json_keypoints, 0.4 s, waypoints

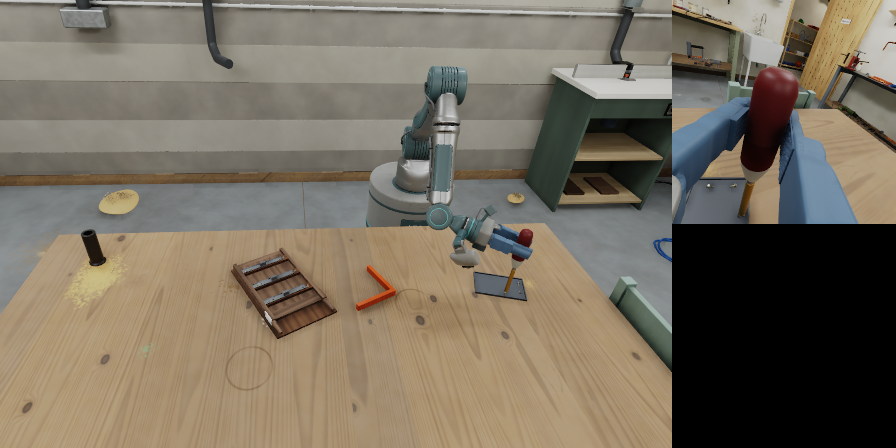R 657 119 939, 53 83 -15, 84 -54 2, 32. Base. Camera 1516 -536 1654, -82 12 -56, 13 99 3
{"arm": {"points": [592.8, 19.4, 957.2, 634.8, 133.3, 938.6, 678.9, 105.2, 939.5]}, "base": [0.0, 0.0, 0.000]}

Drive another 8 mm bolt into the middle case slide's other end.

{"arm": {"points": [578.5, 59.3, 976.4, 601.1, 171.1, 933.2, 641.0, 159.3, 945.3]}}
